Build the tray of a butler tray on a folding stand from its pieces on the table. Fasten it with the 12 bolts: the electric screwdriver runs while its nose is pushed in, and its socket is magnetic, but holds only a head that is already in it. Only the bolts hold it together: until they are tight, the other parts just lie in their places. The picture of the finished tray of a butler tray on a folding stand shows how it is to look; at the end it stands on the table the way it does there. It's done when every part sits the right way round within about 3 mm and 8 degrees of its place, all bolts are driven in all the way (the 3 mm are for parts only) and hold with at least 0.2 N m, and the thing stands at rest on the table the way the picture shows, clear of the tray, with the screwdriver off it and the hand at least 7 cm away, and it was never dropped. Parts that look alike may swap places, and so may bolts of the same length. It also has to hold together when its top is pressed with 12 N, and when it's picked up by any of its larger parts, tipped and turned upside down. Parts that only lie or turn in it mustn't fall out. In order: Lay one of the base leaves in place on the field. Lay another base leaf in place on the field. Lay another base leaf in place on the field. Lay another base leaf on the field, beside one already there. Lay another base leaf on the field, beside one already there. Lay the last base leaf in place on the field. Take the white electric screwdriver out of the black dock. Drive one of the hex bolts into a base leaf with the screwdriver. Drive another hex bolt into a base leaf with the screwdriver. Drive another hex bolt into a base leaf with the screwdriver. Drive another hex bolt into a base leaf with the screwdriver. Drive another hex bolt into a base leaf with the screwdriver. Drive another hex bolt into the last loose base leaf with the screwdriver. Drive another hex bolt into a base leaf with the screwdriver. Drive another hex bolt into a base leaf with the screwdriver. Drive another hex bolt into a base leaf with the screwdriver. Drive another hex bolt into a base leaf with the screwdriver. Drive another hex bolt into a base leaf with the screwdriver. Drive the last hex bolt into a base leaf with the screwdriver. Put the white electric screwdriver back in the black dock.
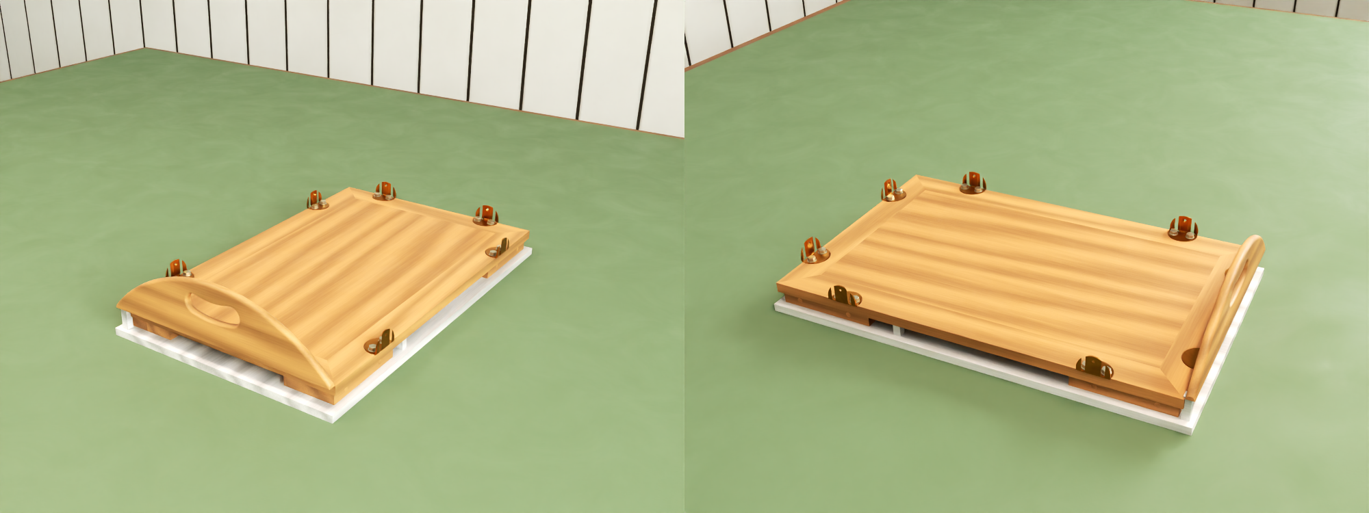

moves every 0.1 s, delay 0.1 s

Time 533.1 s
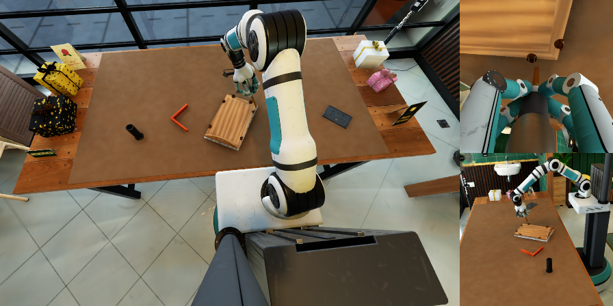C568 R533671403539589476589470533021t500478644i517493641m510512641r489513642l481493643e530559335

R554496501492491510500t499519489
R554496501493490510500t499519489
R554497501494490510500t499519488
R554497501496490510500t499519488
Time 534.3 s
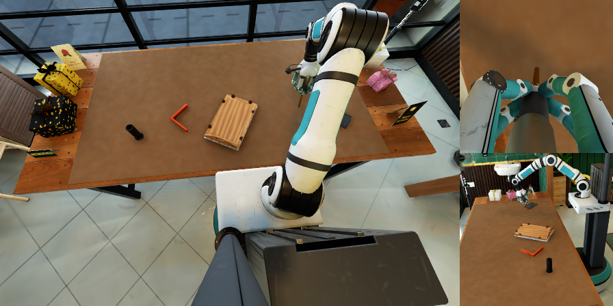C568 R602668402510596473564514575021t500478644i517493641m510512641r489513642l481493643e568561333

R553497494503485507500t499519489
R553497492504485507500t499519489
R553498490505484506500t499519488
R553497489505483505500t499519488
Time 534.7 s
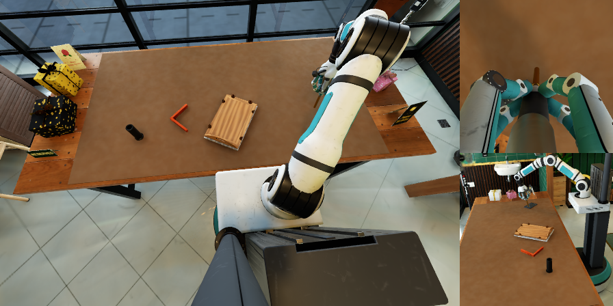C568 R625668400504598480544516588021t500478644i517493641m510512641r489513642l481493643e580564330

R553496490505483504500t499519489
R552497491506482503500t499519489
R551499492506481501500t499519489
R549502493506482501500t499519489
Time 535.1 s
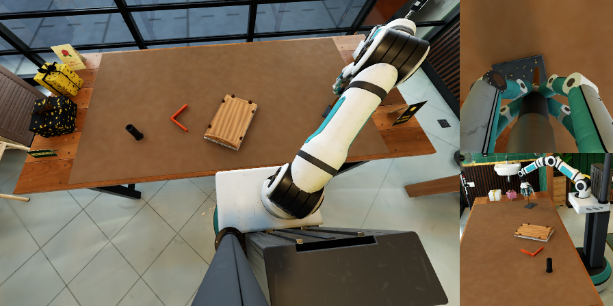C568 R648668396502599489518510598021t500478644i517493641m510512641r489513642l481493643e591569326

R547505494506482500500t499519489
R541508494505485500500t499519489
R527510496503490500500t499519489l526504483
R514511497501495499500t499519489
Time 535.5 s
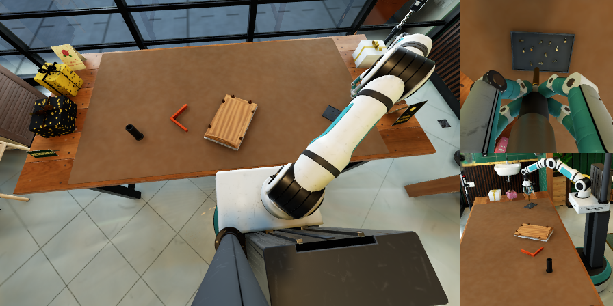C568 R667671394502600497494503600021t500478644i517493641m510512641r489513642l481493643e600578325

R504510499500498499500t499519489
R500508499t499519489
Rt499519488
R499499499t499519488
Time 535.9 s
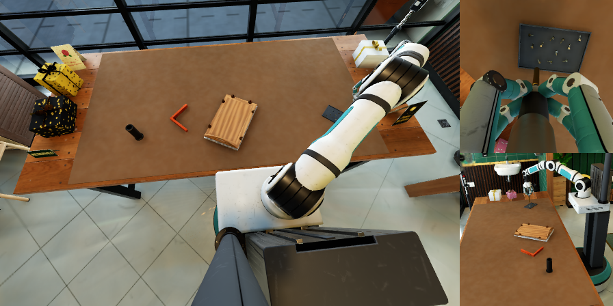C568 R670676394503600497491503600021t500478644i517493641m510512641r489513642l481493643e601581326

Rt499519488
Rt499519489
Rt499519489
Rt499519489
Rt499519489
Rt499519489
Rt499519489
Rt499519489
Rt499519489
Rt499519489
Rt499519489
Rt499519489
Rt499519489
Rt499519489
Rt499519489
Rt499519489
Rt499519489
Rt499519489
Rt499519489r512481485
Rt499519489
Rt499519489
Rt499519489
Rt499519489
Rt499519489
Rt499519489
Rt499519489
Rt499519489
Rt499519489
Rt499519489
Rt499519489
Rt499519489
Rt499519489
Rt499519489
Rt499519489
Rt499519489
R498498499t499519489
R496501497t499519489
R493504494t499519489
